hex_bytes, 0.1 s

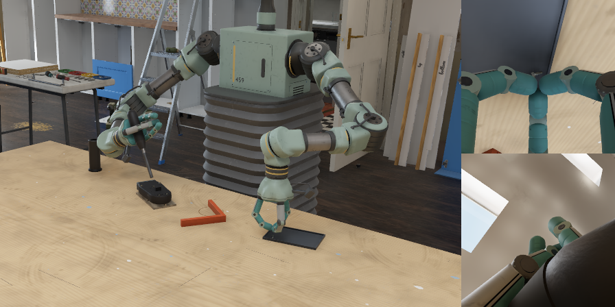R -227 450 1787, 64 -47 -60, 70 4 72, 26, tips 0 27 134, 13 13 155, -15 8 155. L 134 663 1490, -1 100 -6, 28 -5 -96, 4, tips 0 10 133, 9 -5 133, -9 -5 133. Base. Camera 689, 1 29 96, 100 -3 0

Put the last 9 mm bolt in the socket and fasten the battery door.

800800800800800800CCE8008008008008008008008008008007FB7FD80E80367CF8E800800800800800800800800800800800800
